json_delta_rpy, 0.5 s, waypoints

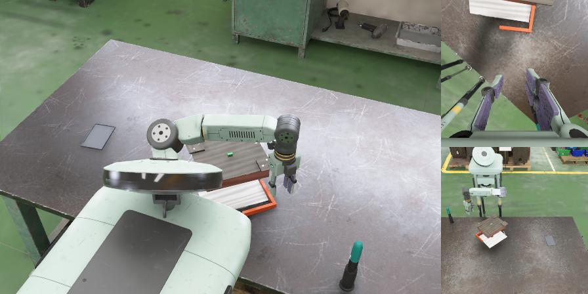R 586 -149 252, -1 1 -100, 74 -67 -1, 44. Base. Camera -468 -399 1448, 67 29 -69, 39 -92 -1

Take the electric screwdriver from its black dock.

{"arm": {"position": {"x": -64.9, "y": -181.1, "z": 5.8}, "rotation": {"roll": -0.4, "pitch": -0.4, "yaw": -25.8}}}
